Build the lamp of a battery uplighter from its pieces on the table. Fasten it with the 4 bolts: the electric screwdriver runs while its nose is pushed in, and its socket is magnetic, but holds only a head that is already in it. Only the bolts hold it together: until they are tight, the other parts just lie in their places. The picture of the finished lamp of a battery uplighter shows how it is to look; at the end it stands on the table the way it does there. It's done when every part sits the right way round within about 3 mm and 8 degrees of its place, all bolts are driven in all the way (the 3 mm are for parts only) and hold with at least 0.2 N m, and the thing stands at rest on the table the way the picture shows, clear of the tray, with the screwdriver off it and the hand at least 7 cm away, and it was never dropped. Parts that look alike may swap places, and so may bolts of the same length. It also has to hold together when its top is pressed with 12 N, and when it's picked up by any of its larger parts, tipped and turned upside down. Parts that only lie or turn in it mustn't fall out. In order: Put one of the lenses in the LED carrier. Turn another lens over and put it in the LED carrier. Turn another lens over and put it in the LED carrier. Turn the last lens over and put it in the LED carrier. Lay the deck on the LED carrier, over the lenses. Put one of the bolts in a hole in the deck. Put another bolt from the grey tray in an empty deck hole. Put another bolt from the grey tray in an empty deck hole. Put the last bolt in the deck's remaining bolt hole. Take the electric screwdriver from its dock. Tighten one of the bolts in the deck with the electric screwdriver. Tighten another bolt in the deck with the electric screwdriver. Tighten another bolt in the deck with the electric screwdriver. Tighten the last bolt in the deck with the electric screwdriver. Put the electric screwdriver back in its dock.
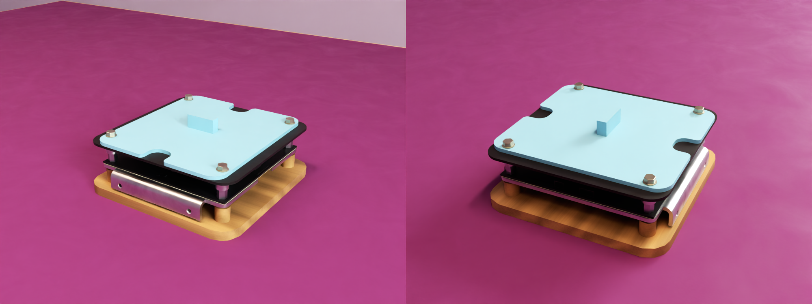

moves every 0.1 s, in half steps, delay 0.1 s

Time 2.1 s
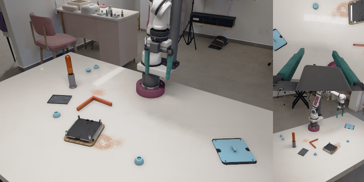C532 R519602435500600499416501554080

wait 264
R492504512
R481508528
R468514546
R455522563500498500474
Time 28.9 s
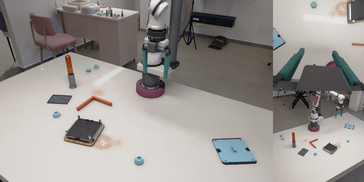C532 R516603439500600498416501554080

R444526575
R440528582502496502500
R442530582502494502500
R443530579502494502500
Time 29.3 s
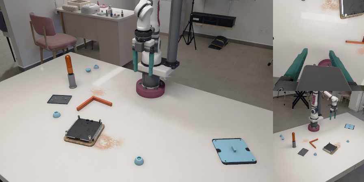C532 R504609456501600498414502551055

R443530579502496502500
R444530583503496504500
R444532583503494504500
R442532584504494501500
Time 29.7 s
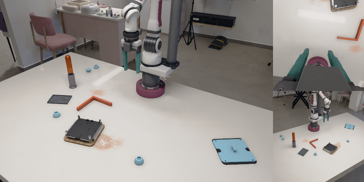C532 R492616473501600497412502548054

R442530586504496501500
R445530587503496504500
R443530588503494504500
R440528586505494503500
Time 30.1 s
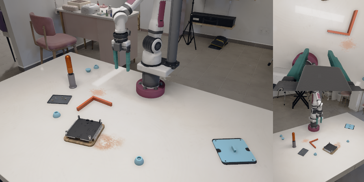C532 R479623491501600497411502545054

R442528584505494503500
R442528582505494503500
R442528582505496503500
R442528582505496503500
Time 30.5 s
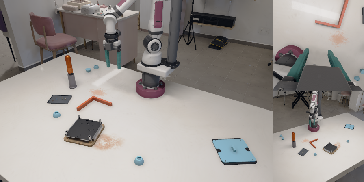C532 R467629509501600497409502541054

R442528582505494503500
R442528582505494503500
R442530584503494504500
R440532584503494504500
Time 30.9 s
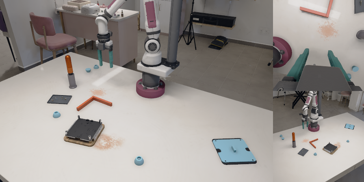C532 R455635526501600498407502537054

R442532584504496501500
R442530586504496501500
R440528586505494503500
R441526588505494503500
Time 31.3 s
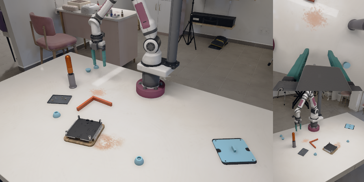C532 R442642544501600498406502534054

R440526586502494502500
R440528586502494502500
R440530586
R442532584503496504500
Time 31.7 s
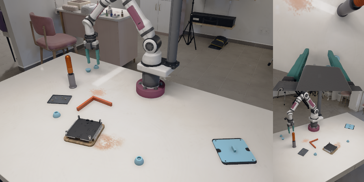C532 R430648563501600498405502530054

R445538579503494504500
R448546574
R456550561
R467548545
